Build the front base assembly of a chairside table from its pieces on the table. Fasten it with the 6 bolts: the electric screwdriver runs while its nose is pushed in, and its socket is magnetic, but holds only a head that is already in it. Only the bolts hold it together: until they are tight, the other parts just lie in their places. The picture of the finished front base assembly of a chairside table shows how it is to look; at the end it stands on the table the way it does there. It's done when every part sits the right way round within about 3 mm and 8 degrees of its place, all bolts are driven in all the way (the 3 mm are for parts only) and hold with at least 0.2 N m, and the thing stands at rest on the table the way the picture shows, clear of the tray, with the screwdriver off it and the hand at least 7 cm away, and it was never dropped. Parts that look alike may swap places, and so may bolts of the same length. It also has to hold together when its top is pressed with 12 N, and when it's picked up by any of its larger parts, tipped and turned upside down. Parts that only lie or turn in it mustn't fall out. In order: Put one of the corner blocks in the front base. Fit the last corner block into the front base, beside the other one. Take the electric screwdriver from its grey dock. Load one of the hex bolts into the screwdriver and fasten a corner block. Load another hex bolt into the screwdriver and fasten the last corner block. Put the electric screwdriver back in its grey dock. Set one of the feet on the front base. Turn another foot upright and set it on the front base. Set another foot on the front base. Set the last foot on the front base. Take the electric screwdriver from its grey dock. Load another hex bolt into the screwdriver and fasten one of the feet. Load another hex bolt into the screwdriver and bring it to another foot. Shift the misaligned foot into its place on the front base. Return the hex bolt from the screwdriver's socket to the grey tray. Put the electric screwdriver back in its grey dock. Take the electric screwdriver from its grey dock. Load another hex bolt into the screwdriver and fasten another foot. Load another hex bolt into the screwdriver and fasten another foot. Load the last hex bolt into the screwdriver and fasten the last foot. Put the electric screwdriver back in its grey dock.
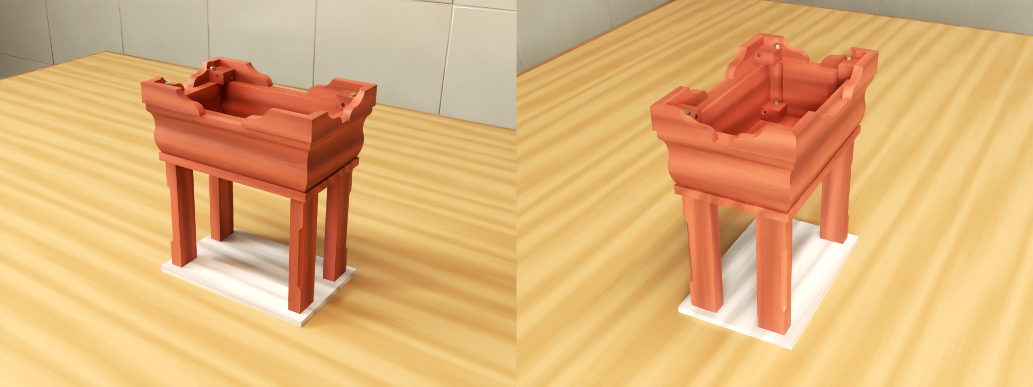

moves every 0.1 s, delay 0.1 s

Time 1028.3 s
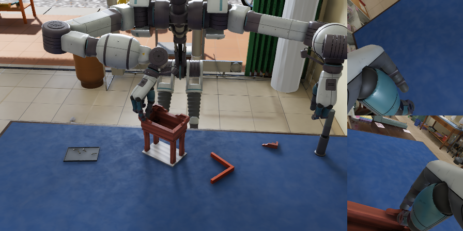C533 R467707565505599486427494432000t522546653i525568655m509556578e374638614 L629678530501592539506461592008t522462653i523422655m509445593e663646637

R500502500
R500503500
hold
R500502500
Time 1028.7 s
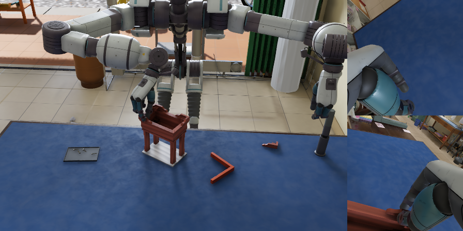C533 R467707565505599486427494432000t522546653i525568655m509556578e374639614 L629679530501592540506460592008t522462653i523422655m509445593e663645637

R500502500
R500503500
R500500500
hold
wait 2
